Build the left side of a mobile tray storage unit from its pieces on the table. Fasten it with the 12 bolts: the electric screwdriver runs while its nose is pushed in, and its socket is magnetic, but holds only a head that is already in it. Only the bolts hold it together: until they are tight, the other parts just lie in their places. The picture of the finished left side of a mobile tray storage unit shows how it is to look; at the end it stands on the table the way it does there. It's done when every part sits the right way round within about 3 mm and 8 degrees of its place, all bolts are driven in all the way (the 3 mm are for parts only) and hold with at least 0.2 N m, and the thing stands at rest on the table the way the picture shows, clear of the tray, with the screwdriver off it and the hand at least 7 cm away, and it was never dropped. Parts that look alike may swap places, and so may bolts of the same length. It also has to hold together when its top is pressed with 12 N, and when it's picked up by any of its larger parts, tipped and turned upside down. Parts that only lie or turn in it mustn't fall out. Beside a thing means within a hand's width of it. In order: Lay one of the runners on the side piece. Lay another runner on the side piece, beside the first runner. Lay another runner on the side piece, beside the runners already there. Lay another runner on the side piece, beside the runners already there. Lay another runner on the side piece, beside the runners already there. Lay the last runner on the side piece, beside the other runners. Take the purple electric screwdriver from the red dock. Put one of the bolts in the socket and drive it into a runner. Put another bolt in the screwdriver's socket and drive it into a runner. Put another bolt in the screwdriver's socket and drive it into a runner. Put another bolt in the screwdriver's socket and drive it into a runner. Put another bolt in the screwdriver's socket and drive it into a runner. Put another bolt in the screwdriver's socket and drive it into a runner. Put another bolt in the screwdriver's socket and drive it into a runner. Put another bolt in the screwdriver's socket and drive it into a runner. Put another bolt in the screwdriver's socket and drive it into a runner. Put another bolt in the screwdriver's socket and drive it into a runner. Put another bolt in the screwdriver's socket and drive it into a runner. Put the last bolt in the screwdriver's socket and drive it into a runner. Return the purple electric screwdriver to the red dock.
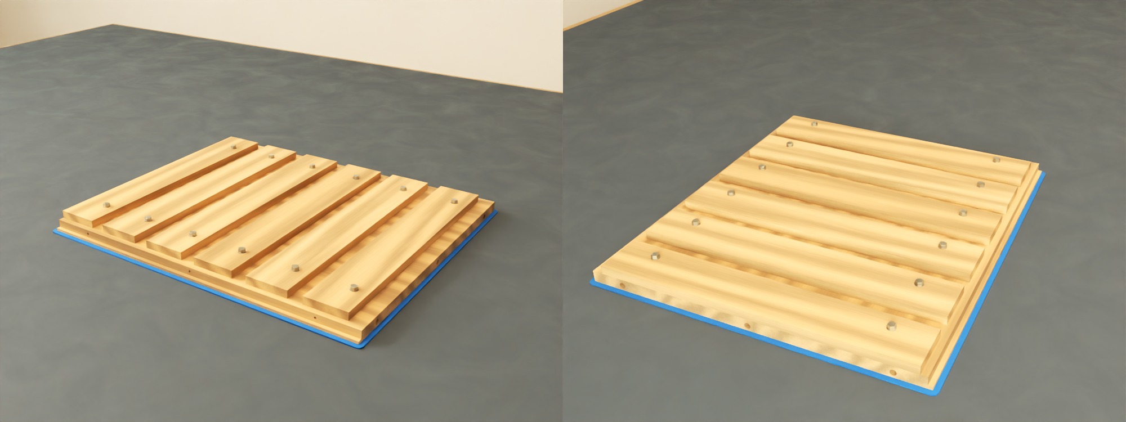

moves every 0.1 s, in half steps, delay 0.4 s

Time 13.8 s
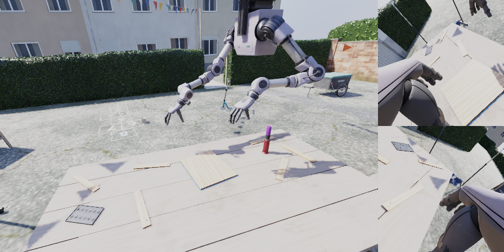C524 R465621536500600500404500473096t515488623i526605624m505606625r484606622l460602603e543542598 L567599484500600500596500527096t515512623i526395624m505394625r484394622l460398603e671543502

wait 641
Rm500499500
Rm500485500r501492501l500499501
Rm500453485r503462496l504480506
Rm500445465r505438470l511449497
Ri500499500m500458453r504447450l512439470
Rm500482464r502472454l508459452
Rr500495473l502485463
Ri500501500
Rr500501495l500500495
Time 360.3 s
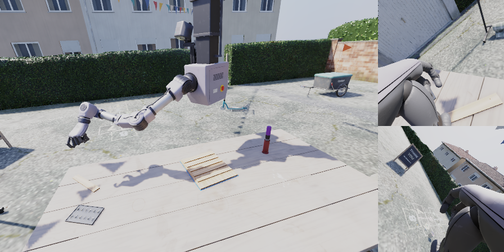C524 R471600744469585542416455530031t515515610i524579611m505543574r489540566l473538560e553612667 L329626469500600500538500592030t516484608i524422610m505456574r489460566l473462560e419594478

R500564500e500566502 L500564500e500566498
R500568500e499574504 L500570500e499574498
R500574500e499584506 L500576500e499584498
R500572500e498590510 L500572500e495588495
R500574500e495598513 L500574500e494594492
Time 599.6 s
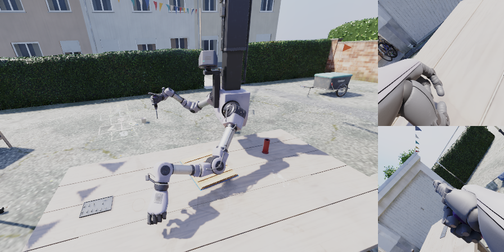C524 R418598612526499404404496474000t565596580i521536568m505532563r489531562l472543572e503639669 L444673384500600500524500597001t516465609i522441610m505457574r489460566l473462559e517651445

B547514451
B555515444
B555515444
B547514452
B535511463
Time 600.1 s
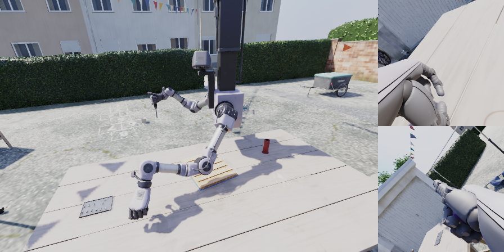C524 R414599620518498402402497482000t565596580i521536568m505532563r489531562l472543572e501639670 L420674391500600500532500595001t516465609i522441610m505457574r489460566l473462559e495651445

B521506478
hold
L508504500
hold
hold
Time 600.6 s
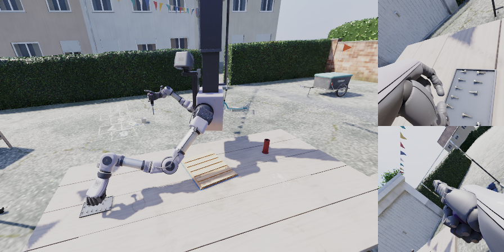C524 R402598637501499400400496499000t565596580i521536568m505532563r489531562l472543572e498639671 L369673410500600500548500588001t516465609i522441610m505457574r489460566l473462559e456651450

hold
hold
hold
hold
hold
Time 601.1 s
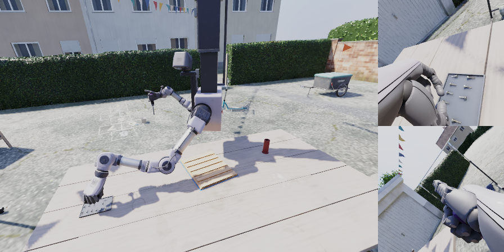C524 R402598637501498400400496499000t565596580i521536568m505532563r489531562l472543572e498639671 L369673410500600500548500588001t516465609i522441610m505457574r489460566l473462559e457651450

hold
hold
hold
hold
hold
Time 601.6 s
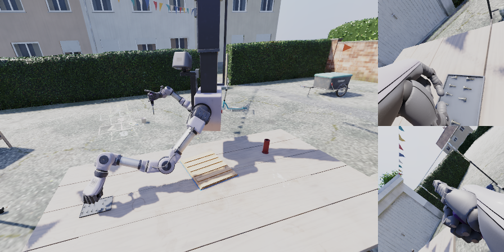C524 R402598637501498400400496499000t565596580i521536568m505532563r489531562l472543572e498639671 L369674410500600500548500588001t516465609i522441610m505457574r489460566l473462559e457651450

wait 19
L494506501
L483520504
L476528506
L473530508
L480530505
L489528502
L498524501
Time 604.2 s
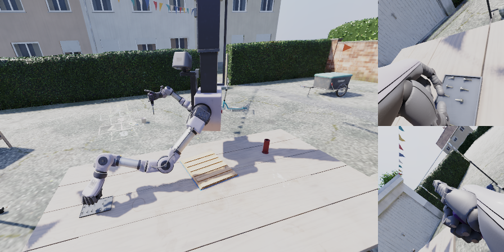C524 R402598637501498400400496499000t565596580i521536568m505532563r489531562l472543572e498639671 L366677411500600500548500588001t516465609i522441610m505457574r489460566l473462559e454651453

L500518500
L500514500
L500510500
L500506500
L500504500
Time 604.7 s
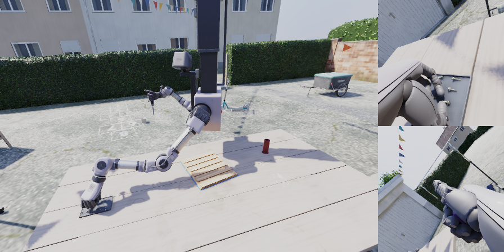C524 R402598637501498400400496499000t565596580i521536568m505532563r489531562l472543572e498639671 L363684411500600500548500588001t516465609i522441610m505457574r489460566l473462559e452651456

hold
hold
Lt499501500
hold
hold
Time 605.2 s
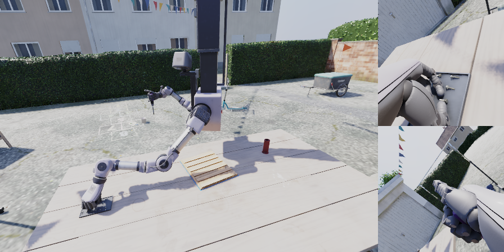C524 R402598637501498400400496499000t565596580i521536568m505532563r489531562l472543572e498639671 L363685411500600500548500588001t516465608i522442609m505457574r489460566l473462559e453651456

hold
L500504502
hold
L500506502
Lt500500501i500501501
Lt501499500i500501500
L501506502t501496499i500503499m500500498r500500499l500500499
Lt501494498i499505497m500500497r500500497l500500497
L501506502t501494498m500500497
Li500504499m500500497r500500497
L500504500t500497500m500500497r500500497l500500498
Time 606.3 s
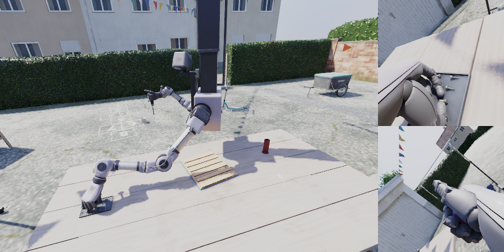C524 R402598637501498400400496499000t565596580i521536568m505532563r489531562l472543572e498639671 L363685411500600500548500588000t516465607i522443609m505457574r489460566l473462559e453652456

L500506500m500500497l500500498
Lt501496499i500503499m500500497r500500497l500500498
Lt501496499m500500497l500499498
Lm500500497r500499497l500499498
Lm500500497r500499497l500499498
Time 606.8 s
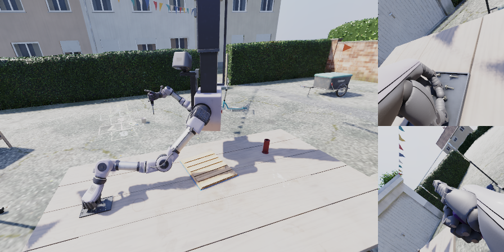C524 R402598637501498400400496499000t565596580i521536568m505532563r489531562l472543572e498639671 L363685411500600500548500588000t516460606i521447607m505457569r489459561l473462555e453652456

Ll500499498
Lm500499498r500499498
L502506500l500499499
L502504500m500499499r500499499
L502500500r500499500
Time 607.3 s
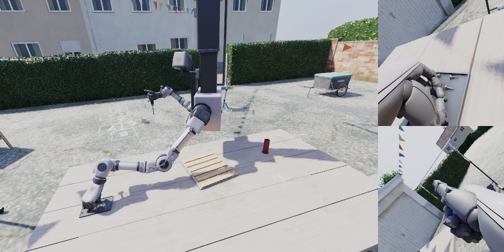C524 R402598637501498400400496499000t565596580i521536568m505532563r489531562l472543572e498639671 L363685411500600500548500588000t516460606i521447607m505456563r488458556l472461551e453652456

L502496500i500504499
L500492500t501496499i500504498
L500486500
L498482500t500498500i500502499m500500501r500500501
L500480500m500500502r500501502l500500501
L500476500m500501503r500501503l500501502
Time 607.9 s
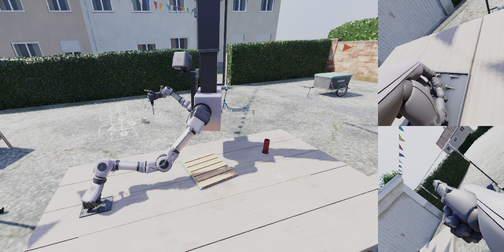C524 R402598637501498400400496499000t565596580i521536568m505532563r489531562l472543572e498639671 L363684411500600500548500588000t516459607i521448608m505455563r488457556l472460551e453651456

L500474500i500503498
L498474500m500500502l500501502
L498478501r500501501
L500482502m500500501
hold
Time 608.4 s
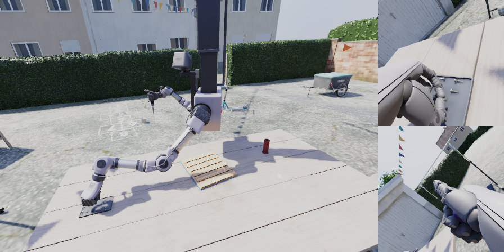C524 R402598637501498400400496499000t565596580i521536568m505532563r489531562l472543572e498639671 L363679411500600500548500588000t516459607i521448609m505456566r488458558l473461553e452650455

L500496500
hold
hold
hold
Li500504498
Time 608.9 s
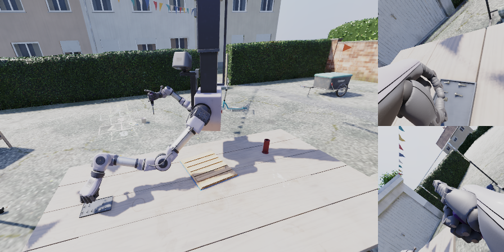C524 R402598637501498400400496499000t565596580i521536568m505532563r489531562l472543572e498639671 L363675411500600500548500588000t515459607i521448609m505456567r488459559l473461554e451649455

Lt501498500
hold
hold
hold
hold
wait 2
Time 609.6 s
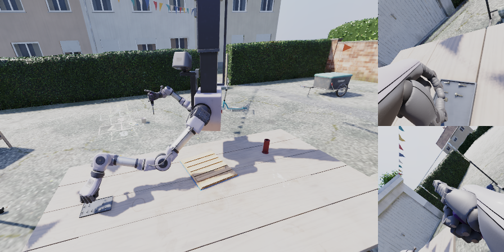C524 R402598637501498400400496499000t565596580i521536568m505532563r489531562l472543572e498639671 L363675411500600500548500588000t516459607i521448609m505456567r488459559l473461554e451649455

hold
hold
hold
hold
hold
hold
hold
hold
hold
hold
hold
hold
Li500504497
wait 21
L499500504500502500500
R498498493 L499498514504504501500
R497498485502498500500 L497498528508506502500
R497498479502496500500r500502496 L494496550516508502500
R496498474500496500500 L493494570522512501500
R494498468500496500500 L492492591527516500500
R492498459502494500500 L494494599529518501500
R492496449502492500500 L496492608533518502500
R491496444502492500500 L497490606533516502500
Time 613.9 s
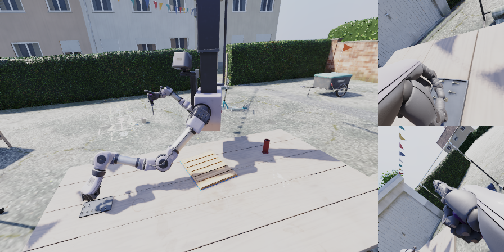C524 R402598633503498400400496497000t565596580i521536568m505532563r489531562l472543572e496641669 L362675422499599510554492584000t516459607i521448609m505456567r488459559l473461554e452651456

R490498442502492500500 L498490609533518500500
R486500441502492500500 L498490609533518500500
R486498439500492500500 L498492609533518502500
R487498437500492500500 L500492609533518502500
R488498439502490500500 L504492610533518500500
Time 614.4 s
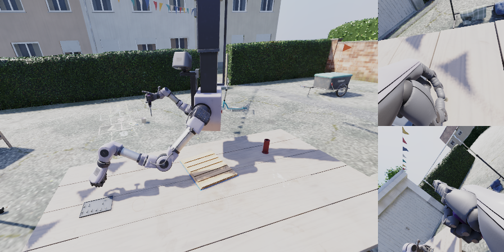C524 R399598620509499400401496491000t565596580i521536568m505532563r489531562l472543572e488646660 L362672450502593536566472570000t516459607i521448609m505456567r488459559l473461554e452654461

R488496441502490500500 L503490608533516500500
R488496441502492500500 L503490608533516502500
R487496437502492500500 L504492610533518502500
R489498437502492499500 L507494605531516499500
R489498437502492499500 L508494603531516499500
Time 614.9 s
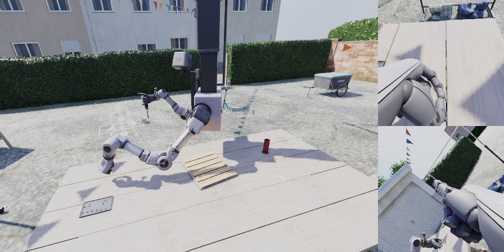C524 R396598606517499401402496483000t565596580i521536568m505532563r489531562l472543572e477651646 L363670476508582557575457551000t516459607i521448609m505456567r488459559l473461554e452657468

R487496435502492500500 L509492607533516500500
R487496437502492500500 L509492607533516502500
R487498437502490500500 L512494610534518502500
R486498441502492500500 L515496609533518500500
R486498439502492500500 L519496608533516500500
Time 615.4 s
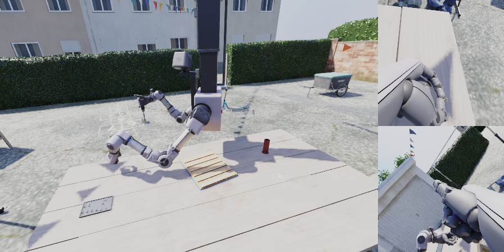C524 R393597590525499403403497476000t565596580i521536568m505532563r489531562l472543572e468652630 L366667505518563576580446526000t516459607i521448609m505456567r488459559l473461554e452660477

R488498439502492500500 L521496608535516500500
R490502446500494500500 L524496611535516500500
R494506457502494500500 L522494610535516500500
R494508466 L523492609535516500500
R493506469502496500500 L523492607537516499500
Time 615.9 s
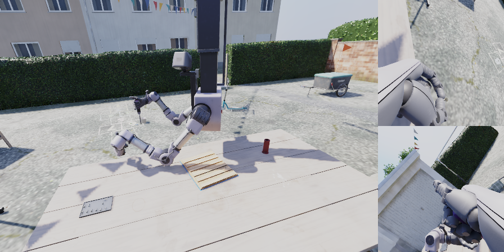C524 R390597574533499405406497467000t565596580i521536568m505532563r489531561l472543572e461650614 L371665534531539587582443496000t516459607i521448609m505456567r488459559l473461554e454663490

R495510478 L523492600535516498500
R498510483 L522492594533516500500
R498510491 L516488578527512500500
R499508496501498502500 L510488558520508501500
R500508498 L506490532510504500500
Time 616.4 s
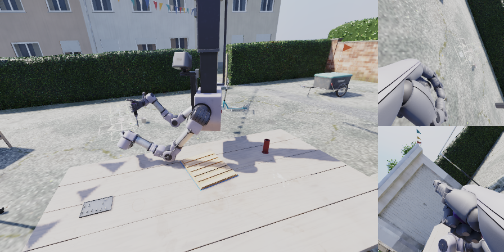C524 R388598563537499407407497463000t565596580i521536568m505532563r489531561l472543572e459649606 L378662562544509589579448466000t516459607i521448609m505456567r488459559l473461554e457664504

R500506498 L503494515504502499500
hold
L500498500
hold
L500500500
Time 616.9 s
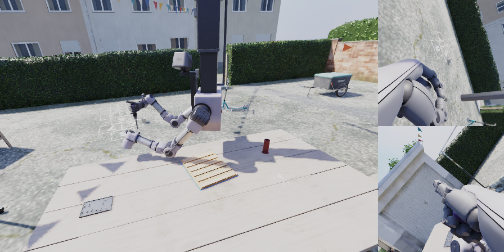C524 R388601562538499408408496462000t565596580i521536568m505532563r489531561l472543572e460650605 L382659577552493585575456451000t516459607i521448609m505456567r488459559l473461554e457663511

R500498500500500500500
B500499502
B499497511
B497493525
R500500500 B495489540
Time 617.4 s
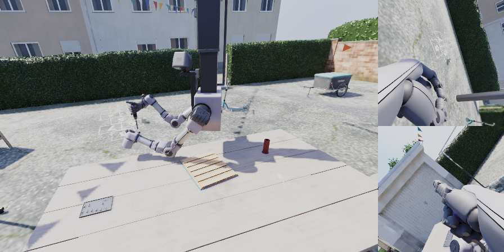C524 R388601562538499408408496462000t565596580i521536568m505532563r489531561l472543572e460650605 L382658578552493585575456450000t516459607i521448609m505456567r488459559l473461554e457663511

B494484554
B493481563
B493479571
B493479575
B493478578
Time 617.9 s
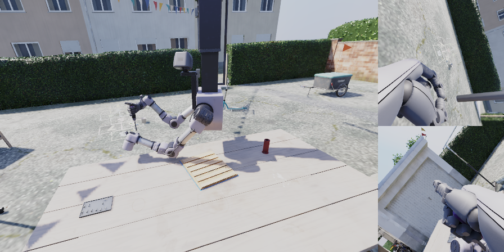C524 R389601551548499412412496452000t565596580i521536568m505532563r489531561l472543572e456650601 L382658566543493590579456459000t516459607i521448609m505456567r488459559l473461554e463663507

B492479575
B493481567
B494483558
B495486548
B496490533
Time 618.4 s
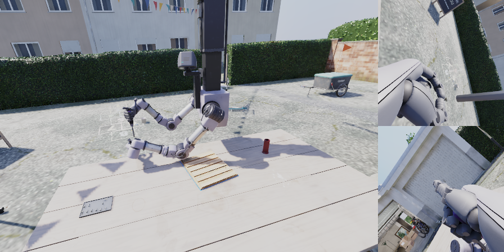C524 R398601524569499428428496431000t565596580i521536568m505532563r489531561l472543572e449650591 L386658537517493598588456481000t516459607i521448609m505456567r488459559l473461554e480663502

B498495519
Lt501499500 B499498510
B497498513
B494495527
B490492543
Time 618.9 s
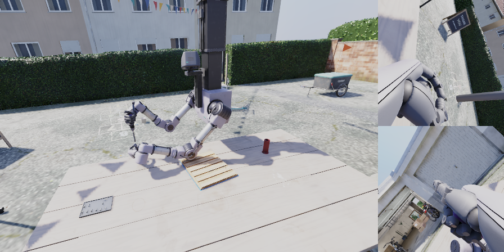C524 R406602511580499440440496420000t565596580i521536568m505532563r489531561l472543572e446650584 L393658521502493600589456495000t516459607i521448609m505456567r488459559l473461554e491663502

B487490555
B484488566
B483486573
B483485576
Ri500502495 B483485577
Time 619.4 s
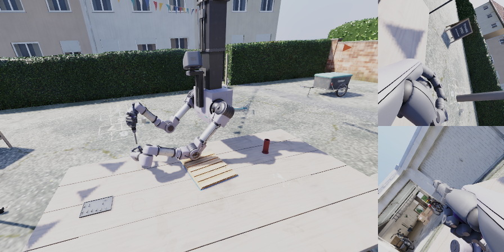C524 R415601500586499449449496414000t565596580i521536568m505532563r489531561l472543572e447650578 L401658510491493599590456505000t516459607i521448609m505456567r488459559l473461554e501663501

B484486573
B485488566
B487489556
B490492545
B493494532
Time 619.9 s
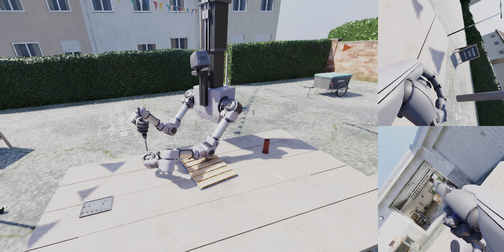C524 R442602481596499474474496404000t565596580i521536568m505532562r489531561l472543572e452650565 L426658486465493593585456529000t516459607i521448609m505456567r488459559l473461554e525663504

B496497517
B497499509
B496500514
B492499529
B487498544
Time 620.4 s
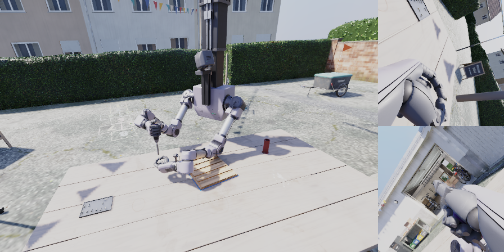C524 R459602474599499488488496401000t565596580i521536568m505532562r489531561l472543572e457650558 L442658477451493587580456541000t516459607i521448609m505456567r488459559l473461554e537663509

B483497557
B480497567
B478496574
B477496577
B478496575
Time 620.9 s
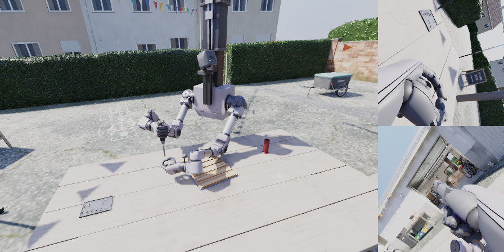C524 R475601469600499500500496400000t565596580i521536568m505532562r489531561l472543572e463650553 L458658470442493581575456550000t516459607i521448609m505456567r488459559l473461554e548663513

B479496572
B481496566
B484497558
B488498544
B491499531
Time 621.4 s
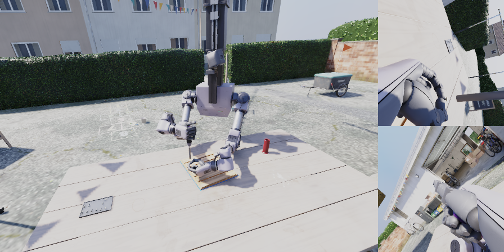C524 R514602466596499526526496404000t565596580i521536567m505532562r489531561l472543572e480650543 L498658463422493562559456568000t516459608i521448609m505456567r488459559l473461554e573663528

B495500516
hold
hold
hold
hold
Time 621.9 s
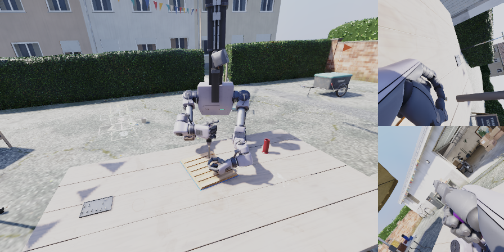C524 R535602469592499540540496408000t565596580i521536567m505532562r489531561l472543572e490650540 L520659463414493550548456576000t516459608i521448609m505456567r488459559l473461554e584663539

hold
hold
hold
hold
hold
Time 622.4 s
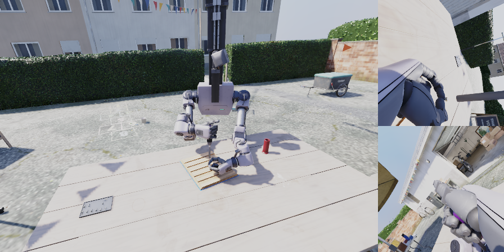C524 R535602469592499540540496408000t565596580i521536567m505532562r489531561l472543572e490650540 L519658463414493551548456576000t516459608i521448609m505456567r488459559l473461554e584663539

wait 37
Lt500498499i500502499
L500498500
Lt500497499i500503499
L500496500
L500496500502500500500
Lt501497499i500503498
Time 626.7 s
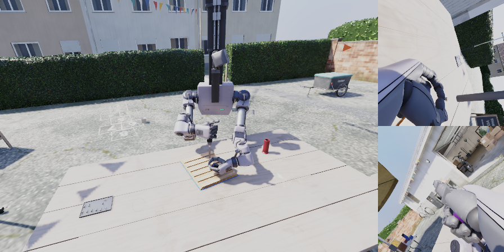C524 R535601469592499540540496408000t565596580i521536567m505532562r489531561l472543572e490650540 L519658463414493551548456576000t515459607i521448609m505456567r488459559l473461554e584663539

L500496498
L502496499502500499500
L502496500
hold
L500498500
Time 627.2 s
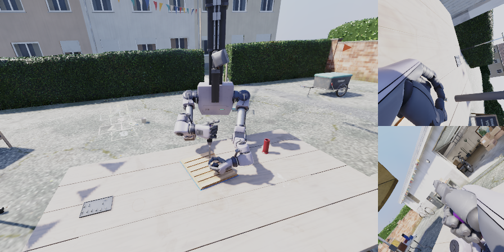C524 R535601469592499540540496408000t565596580i521536567m505532562r489531561l472543572e490650540 L519658463414492550548455575000t515459608i521449609m505456567r488459559l473461554e584663539

hold
hold
hold
hold
hold
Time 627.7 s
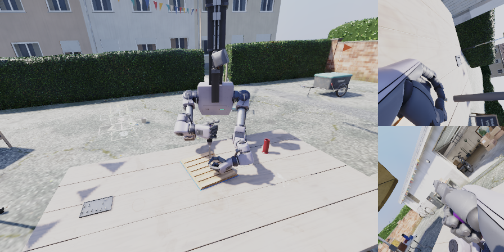C524 R535601469592499540540496408000t565596580i521536567m505532562r489531561l472543572e490650540 L519657463414492550548454575000t515459608i521448609m505456567r488459559l473461554e584663538

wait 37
L500498500
L498494500502498500500
L498490500504498501500
L500488500
L500490500
L500492498
L500494500
L500494500
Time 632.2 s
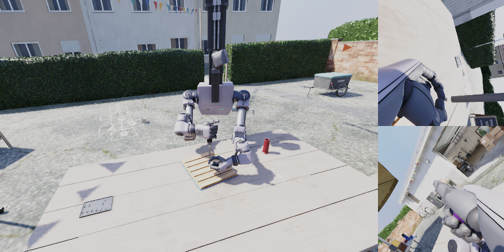C524 R535601469592499540540496408000t565596580i521536567m505532562r489531561l472543572e490650540 L519655463414491549547453574000t515459608i521448609m505456567r488459559l473461554e584663539

hold
L500496500
L500496500
hold
hold
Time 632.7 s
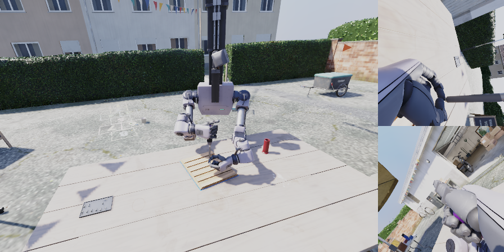C524 R535601469592499540540496408000t565596580i521536567m505532562r489531561l472543572e490650540 L519654463414491549547453574000t515458608i521448609m505456567r488459559l473461554e584663538

hold
Li500504498
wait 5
L498504500
L498508500
L500514500
L500514500
